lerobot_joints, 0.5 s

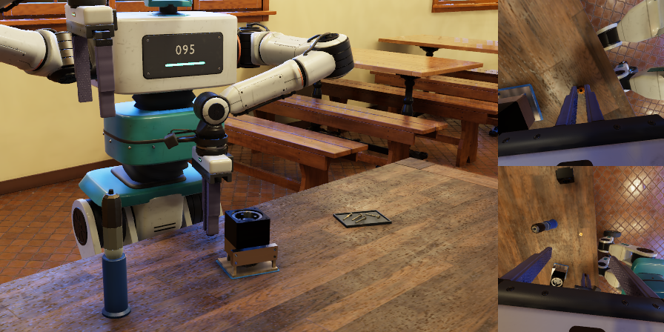R joints 121 62 -85 109 -63 113 -31, 363 -294 1089, -1 4 -100, -100 9 1, 128. L joints 93 5 -108 107 -92 72 -1, 321 -34 786, 0 0 -100, -98 22 0, 16. Torso joints 304. Base. Camera 1440 -697 1311, -79 54 -29, 56 83 2
{"right_j1.pos": 121.0, "right_j2.pos": 62.3, "right_j3.pos": -85.2, "right_j4.pos": 108.7, "right_j5.pos": -62.6, "right_j6.pos": 113.3, "right_j7.pos": -31.4, "right_grip.pos": 100, "left_j1.pos": 93.3, "left_j2.pos": 4.9, "left_j3.pos": -108.5, "left_j4.pos": 107.0, "left_j5.pos": -92.0, "left_j6.pos": 71.6, "left_j7.pos": -0.6, "left_grip.pos": 13, "t1.pos": 303.9, "forward.pos": 0.0, "left.pos": 0.0, "turn_left.pos": 0.0}

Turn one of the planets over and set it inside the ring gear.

{"right_j1.pos": 111.2, "right_j2.pos": 69.3, "right_j3.pos": -83.9, "right_j4.pos": 109.4, "right_j5.pos": -47.9, "right_j6.pos": 87.2, "right_j7.pos": -35.7, "right_grip.pos": 38, "left_j1.pos": 93.7, "left_j2.pos": 30.1, "left_j3.pos": -96.4, "left_j4.pos": 118.7, "left_j5.pos": -84.2, "left_j6.pos": 60.7, "left_j7.pos": -10.7, "left_grip.pos": 0, "t1.pos": 303.3, "forward.pos": 0.0, "left.pos": 0.0, "turn_left.pos": 0.0}
